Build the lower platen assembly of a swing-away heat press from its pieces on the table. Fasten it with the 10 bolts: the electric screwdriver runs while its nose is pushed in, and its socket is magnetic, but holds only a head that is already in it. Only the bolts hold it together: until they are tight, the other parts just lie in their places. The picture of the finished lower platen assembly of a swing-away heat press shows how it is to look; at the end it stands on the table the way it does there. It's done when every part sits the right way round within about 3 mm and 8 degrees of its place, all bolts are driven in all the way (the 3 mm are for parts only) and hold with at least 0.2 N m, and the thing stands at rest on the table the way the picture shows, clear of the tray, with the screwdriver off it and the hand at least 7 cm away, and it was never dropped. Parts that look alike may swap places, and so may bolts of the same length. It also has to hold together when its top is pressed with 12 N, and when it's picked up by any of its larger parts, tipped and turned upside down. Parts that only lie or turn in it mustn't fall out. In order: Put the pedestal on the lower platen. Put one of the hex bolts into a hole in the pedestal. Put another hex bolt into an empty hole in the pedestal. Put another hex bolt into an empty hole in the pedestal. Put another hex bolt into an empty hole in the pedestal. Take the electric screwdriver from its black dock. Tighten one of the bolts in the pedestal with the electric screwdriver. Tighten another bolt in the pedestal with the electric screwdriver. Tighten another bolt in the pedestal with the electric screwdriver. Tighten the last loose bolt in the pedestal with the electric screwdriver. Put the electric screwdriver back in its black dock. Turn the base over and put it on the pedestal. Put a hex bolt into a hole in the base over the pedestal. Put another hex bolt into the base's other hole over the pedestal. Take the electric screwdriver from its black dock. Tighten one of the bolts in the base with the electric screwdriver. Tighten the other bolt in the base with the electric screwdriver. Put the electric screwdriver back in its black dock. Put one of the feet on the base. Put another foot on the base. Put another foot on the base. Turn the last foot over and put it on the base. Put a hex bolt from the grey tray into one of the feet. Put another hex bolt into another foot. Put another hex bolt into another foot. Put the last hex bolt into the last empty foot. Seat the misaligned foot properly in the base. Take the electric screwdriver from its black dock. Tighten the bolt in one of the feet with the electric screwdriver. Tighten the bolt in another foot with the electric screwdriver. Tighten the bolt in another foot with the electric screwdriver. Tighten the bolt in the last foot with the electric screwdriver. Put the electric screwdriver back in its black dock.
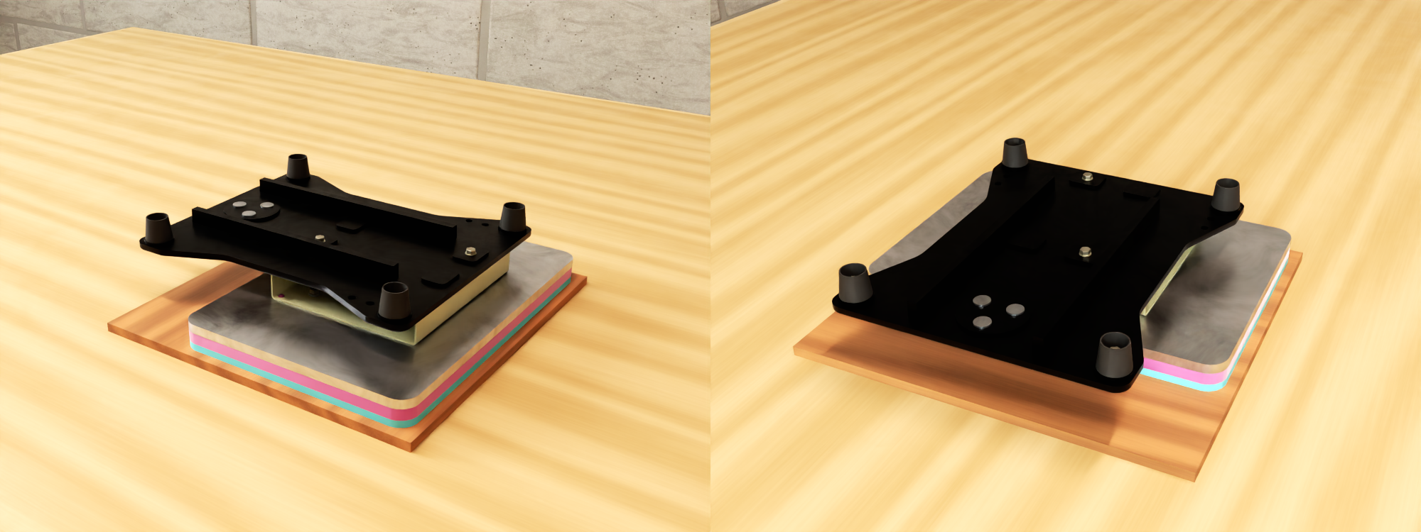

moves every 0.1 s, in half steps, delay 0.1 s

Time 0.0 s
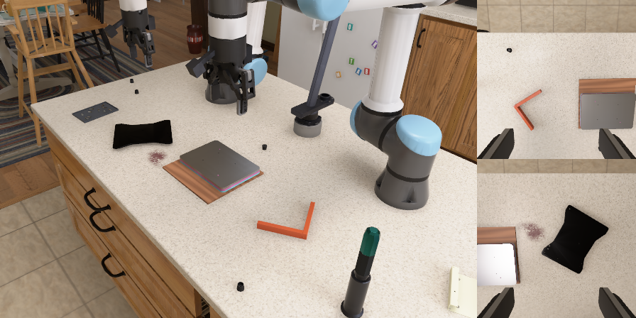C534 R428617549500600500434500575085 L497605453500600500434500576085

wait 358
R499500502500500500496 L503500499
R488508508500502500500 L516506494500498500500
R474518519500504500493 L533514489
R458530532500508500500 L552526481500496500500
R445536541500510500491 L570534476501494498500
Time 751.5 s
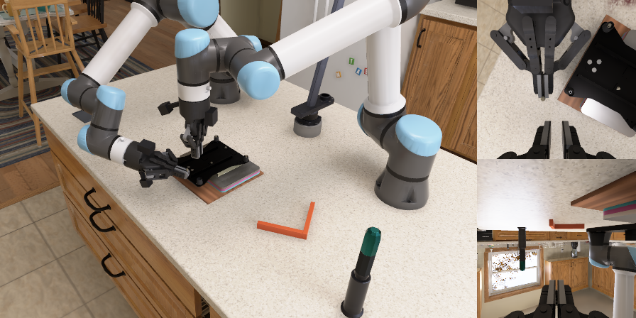C534 R467664471593516468532500595002 L476648471499600501533499595012

R511500525 L490534513
R507498514 L492518509499500502497
hold
hold
R500500500
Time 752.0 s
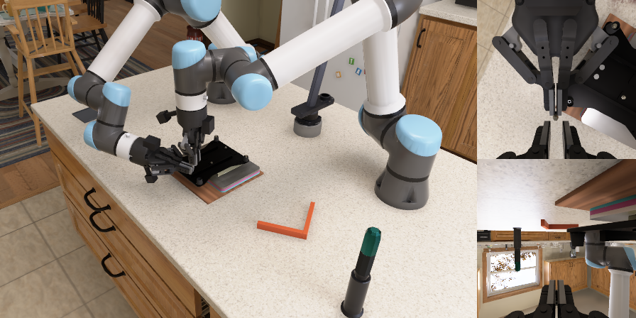C534 R469664475593516468532499595002 L474655474500600500533500595013

hold
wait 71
L500502500
L500508500
L498512499
L498512499
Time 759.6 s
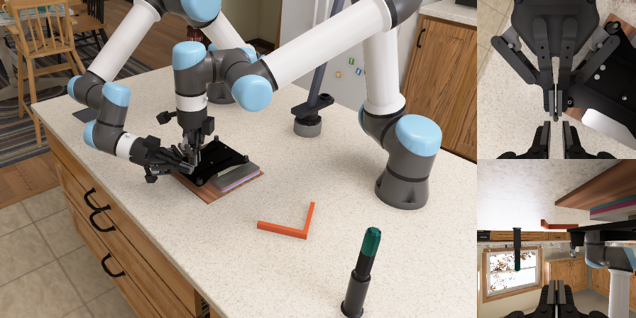C534 R469664475593516468532499595002 L474656474500600500533500595013

L500508500
L500506500
L500504500
hold
hold
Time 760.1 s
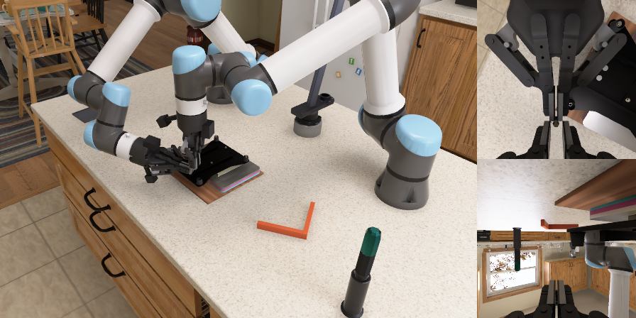C534 R469664475593516468532499595002 L474658474500600500533500595013

hold
L500500500500500500487
hold
hold
R500500500
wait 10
R500500500500500500514
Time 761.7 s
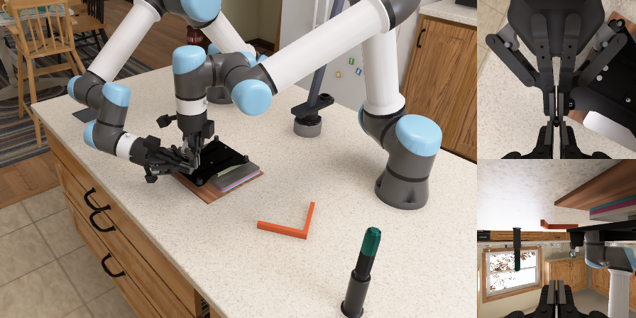C534 R469664475594516468532499595002 L474658474500600500533500595006

R500500500500500500504
hold
hold
hold
hold
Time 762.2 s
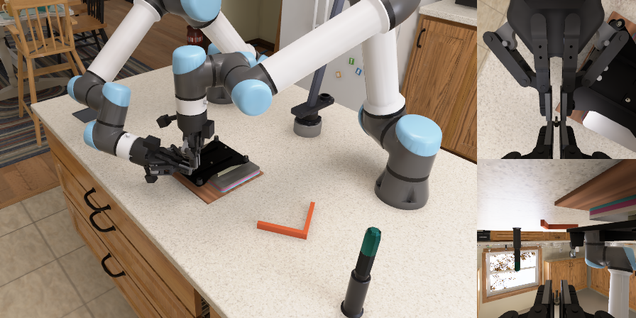C534 R469664475594516468532499595010 L474658474500600500533500595006

hold
R489500504 L503490503
R472498509 L508476508
R452496520500500504500 L515490515
R435496533504500511503 L524528524
R431494548507500518500 L521554522
R438492562509500528505 L509556515
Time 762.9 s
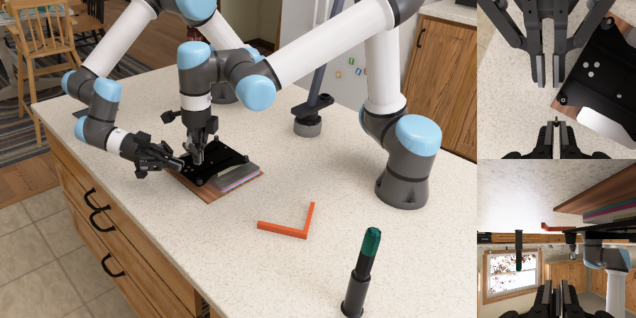C534 R460663480593520468532499595010 L477658477500600501533500595006

R444492567511500535500 L499546506
R447488566513500536500 L497536503
R448488564513500536500 L497520501
R447488566512500538504
R449490567512498538500
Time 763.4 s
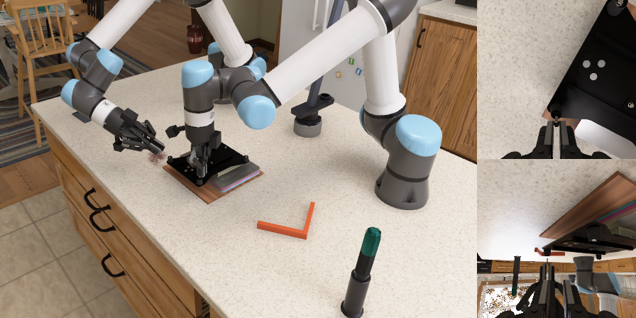C534 R444661498583548472533499594015 L478669479500600501533499595006

R447488566512498538500
R448488564513500536500
R447488566513500536504 L499500502
R445488565513498536500
R444488563513498536500
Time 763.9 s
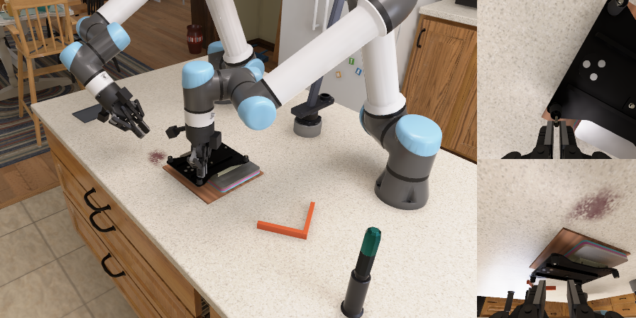C534 R430658516562575478533500594022 L478669479500600501533500595006

R445488565514500537500
R445488565513500536504
R447490566512498538500
R446492568514498539500
R447490566513500536500
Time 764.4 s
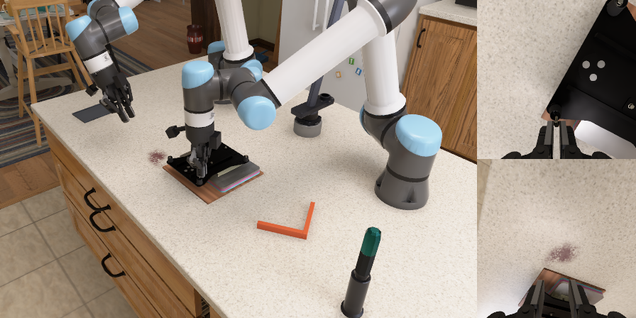C534 R415655534535593488533500594027 L478669479500600501533500595006

R448490563511500533503
R454490554511500529500
R462492547510500526500
R471494535508498521500
R480496526506498516500
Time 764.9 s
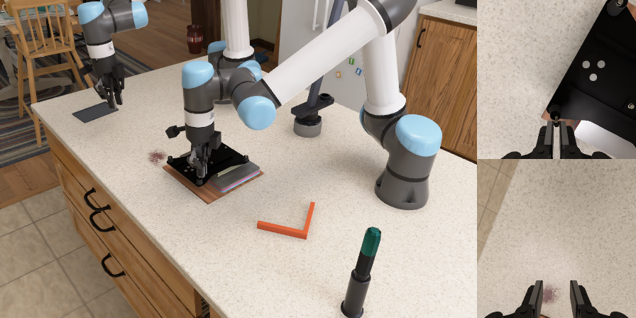C534 R402652550508600497533500594030 L478669479500600501533500595006

R489498515504500511500
hold
hold
hold
hold
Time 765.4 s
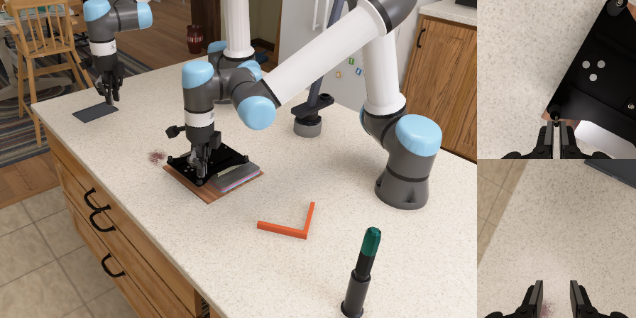C534 R399651554500600500533500594030 L478669479500600500533500595006

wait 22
L501502498
L499508497
L499514497
L500514500
L500512500
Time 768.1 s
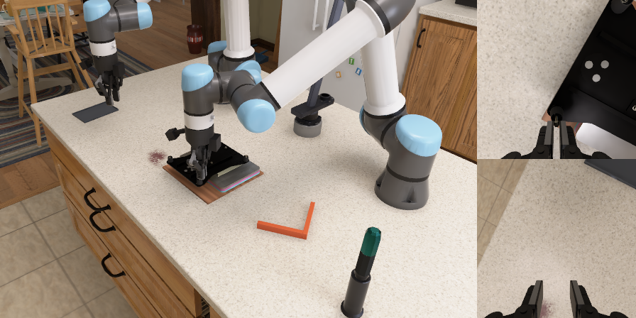C534 R399652554500600501533499594030 L478671479500600501533500595006

L500508500
L500506500
hold
hold
hold
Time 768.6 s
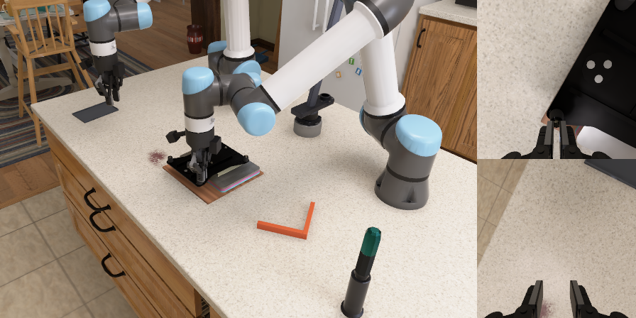C534 R399652554500600501533500594030 L478672479500600500533500595006

hold
hold
hold
hold
hold
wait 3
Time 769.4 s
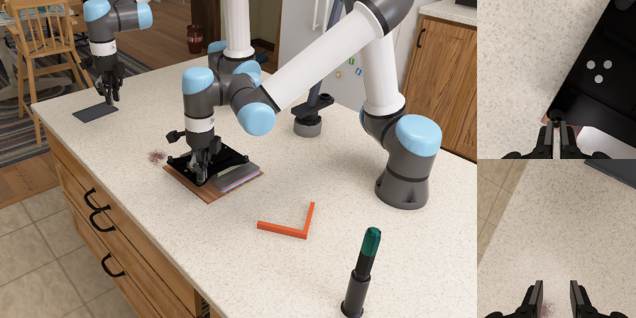C534 R399652554500600501533500594030 L478672479500600500533500595006

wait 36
L500500500
hold
L500498500500500500514
L500498500500500500506
L500498500
hold
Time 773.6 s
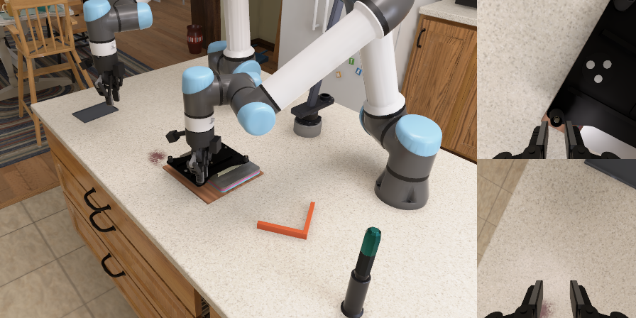C534 R399652554500600501533499594030 L478672479500600500533500595011

L500498500
L503484499
L504466500
L504452515
L505452537500500500506
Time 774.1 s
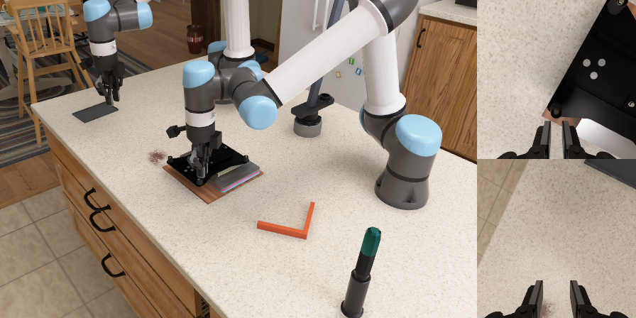C534 R399652554500600501533499594030 L478667479499600500532500595012

L506470566
L507498588500500500509
L508512600
L506510601501500498505
L505508603
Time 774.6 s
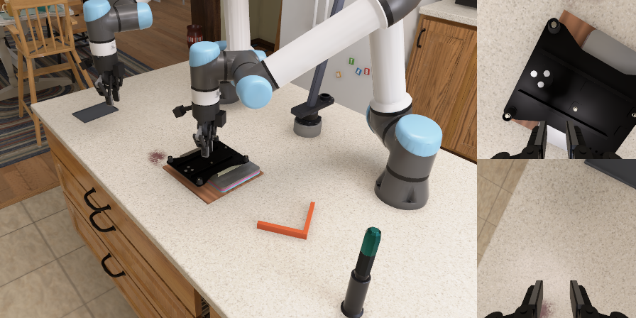C534 R399652554500600501533499594030 L480663500499600500533500595026

L508510602502500501504
L507512597502500501500
L504512589
L504510576
L506508566500500500503
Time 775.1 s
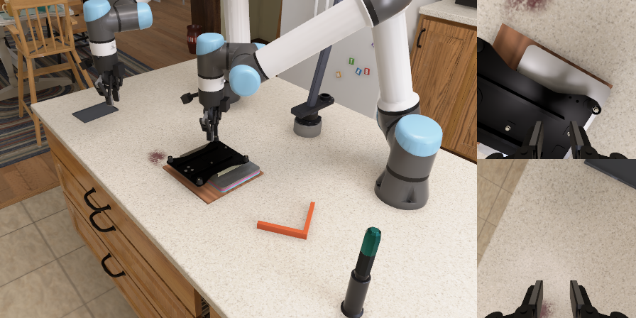C534 R399652554500600501533499594030 L483666526500600500533500595029

L504504550
L502502536
L500500520
hold
hold
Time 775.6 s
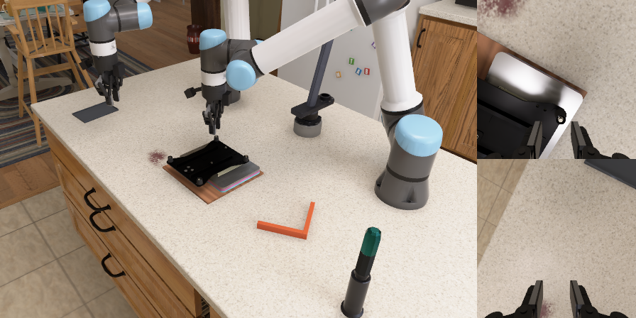C534 R399652554500600501533499594030 L484667536500600500532500595032

L500500500
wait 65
L501506503
L502518505
L501528507
L500528504
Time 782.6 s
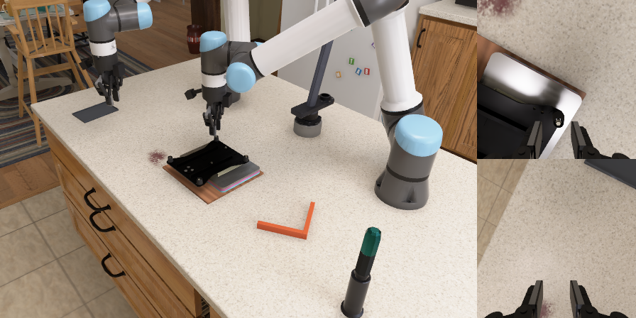C534 R399652554500600501533500594030 L484669537500600500532500595032

L501524503
L502518501
L500514500
L498508499
L500506500
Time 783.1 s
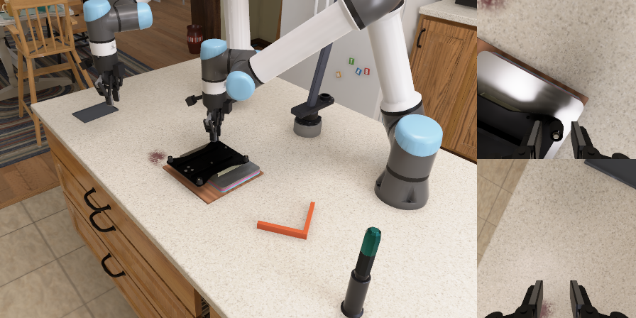C534 R399652554500600501533499594030 L484675538500600500532500595032

hold
hold
hold
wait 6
L500500500500500500480
hold
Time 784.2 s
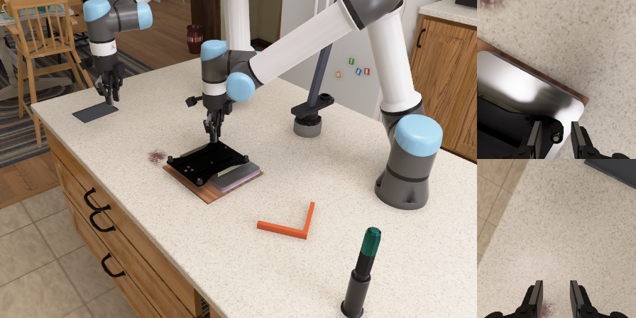C534 R399652554500600501533499594030 L484675538500600500532500595032

hold
L500500500500500500495
hold
L500500500500500500494
hold
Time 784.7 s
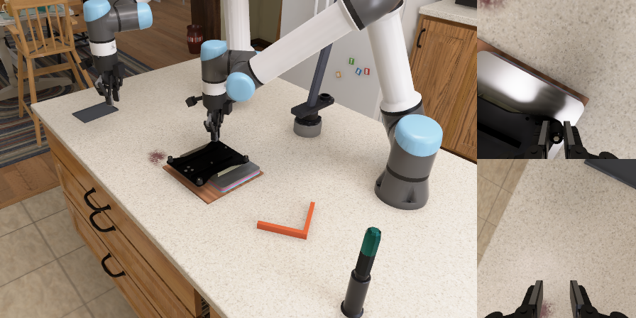C534 R399652554500600501533499594030 L484675538500600500532500595015

hold
hold
hold
hold
L500498500
hold
L500498500
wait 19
L499500497
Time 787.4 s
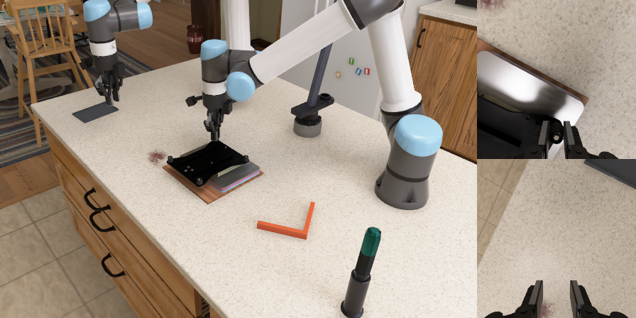C534 R399652554500600501533499594030 L484675538500600500532500595015

L498500495
L496500494
L498502495
hold
hold
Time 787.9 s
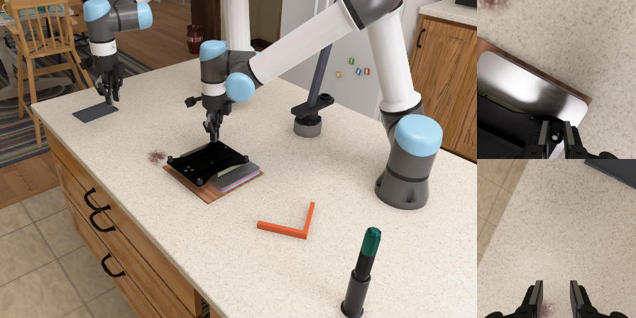C534 R399652554500600501533500594030 L483675536500600500532500595015

hold
hold
hold
hold
hold
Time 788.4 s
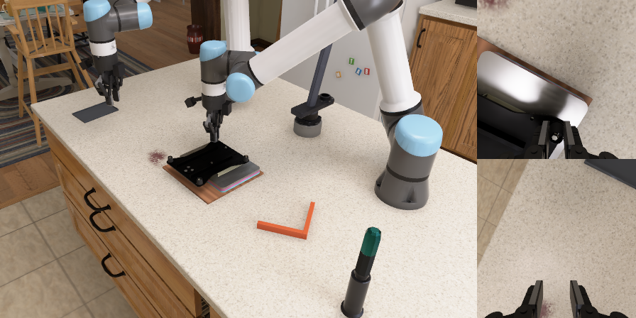C534 R399652554500600501533499594030 L483675536500600500532500595015

hold
hold
hold
hold
hold
hold
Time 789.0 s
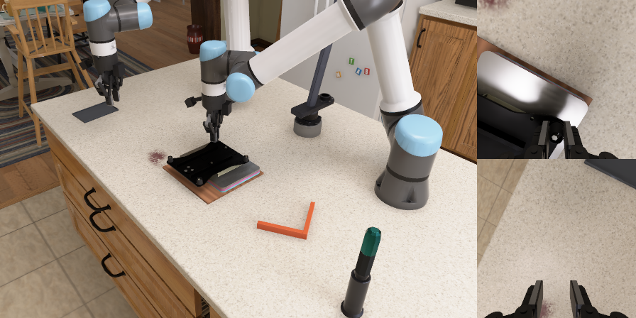C534 R399652554500600501533499594030 L483675536500600500532500595015

hold
hold
hold
hold
hold
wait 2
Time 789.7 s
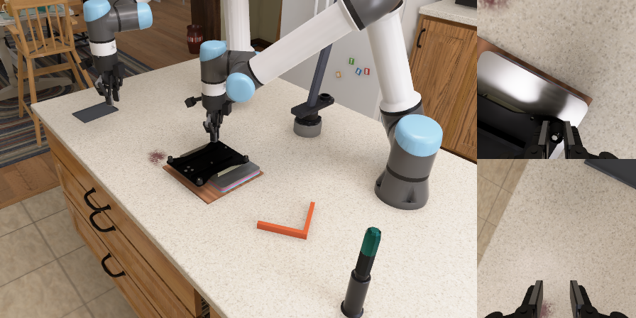C534 R399652554500600501533499594030 L483675536500600500532500595015

hold
hold
hold
hold
hold
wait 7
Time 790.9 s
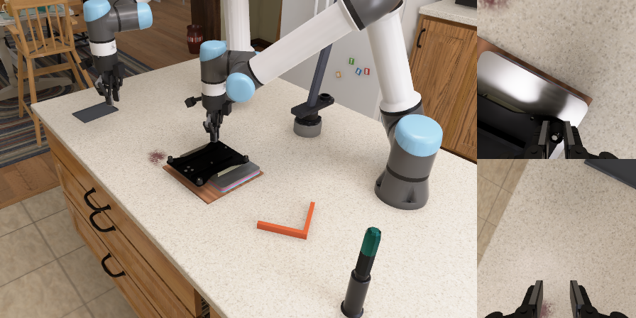C534 R399652554500600501533499594030 L483675536500600500532500595015

hold
hold
hold
hold
hold
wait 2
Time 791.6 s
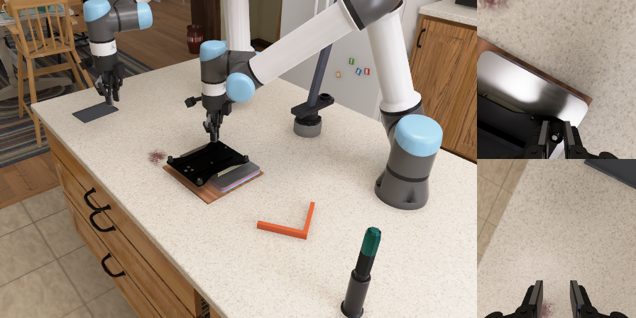C534 R399652554500600501533499594030 L483675536500600500532500595015

hold
hold
hold
hold
hold
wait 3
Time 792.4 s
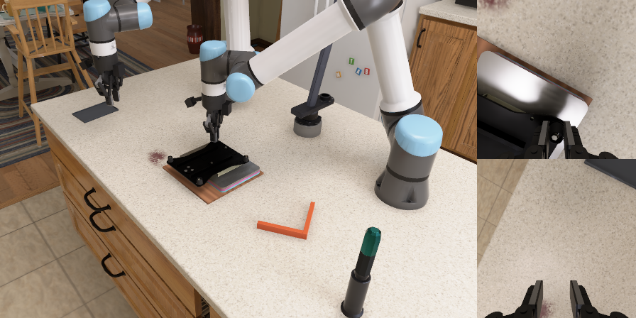C534 R399652554500600501533499594030 L483675536500600500532500595015

hold
hold
hold
hold
hold
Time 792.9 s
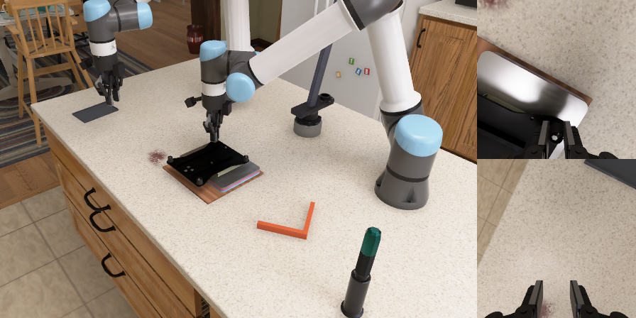C534 R399652554500600501533499594030 L483675536500600500532500595015

hold
hold
hold
hold
hold
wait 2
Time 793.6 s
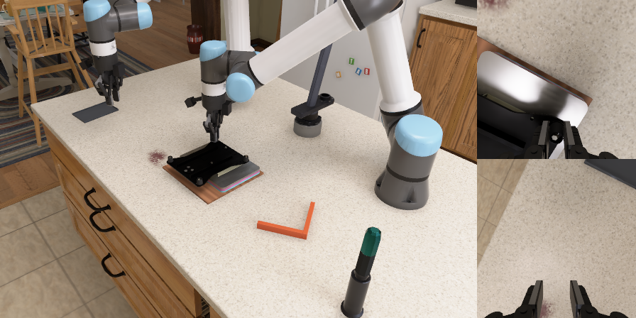C534 R399652554500600501533499594030 L483675536500600500532500595015

hold
hold
hold
hold
hold
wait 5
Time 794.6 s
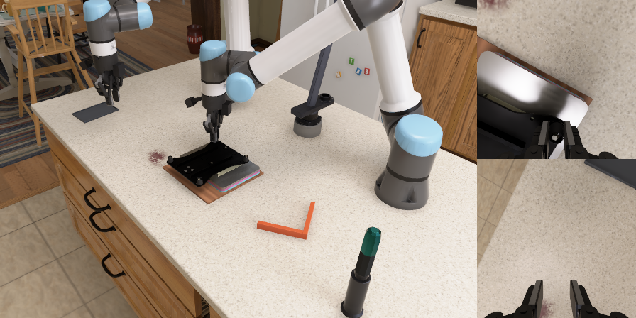C534 R399652554500600501533500594030 L483675536500600500532500595015

hold
hold
hold
hold
hold
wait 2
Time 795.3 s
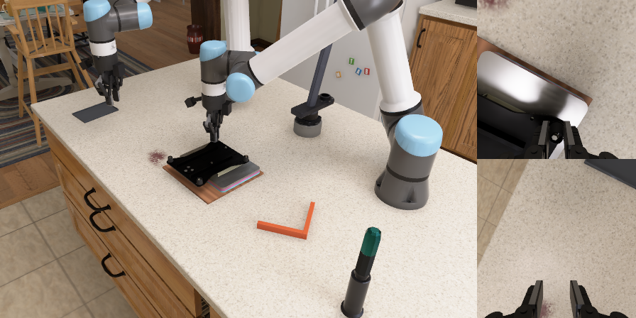C534 R399652554500600501533500594030 L483675536500600500532500595015

hold
hold
hold
hold
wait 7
L500500500503500499500
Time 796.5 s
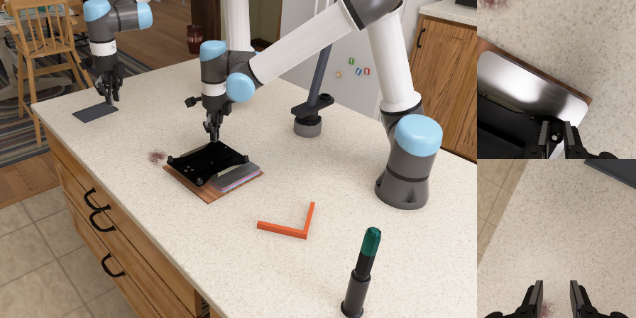C534 R399652554500600501533499594030 L483675536500600500532500595015

hold
L500500500503500499500
L500500500502500501500
hold
hold
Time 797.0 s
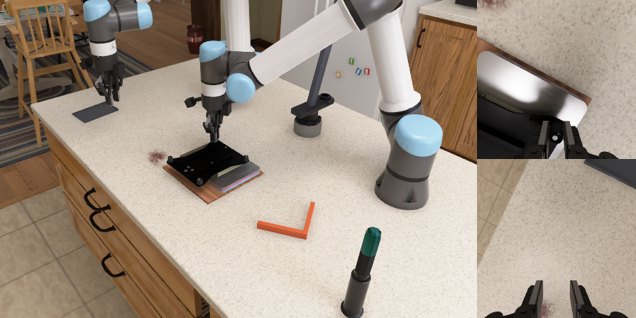C534 R399652554500600501533500594030 L483675536500600502533498595015

hold
hold
hold
hold
hold
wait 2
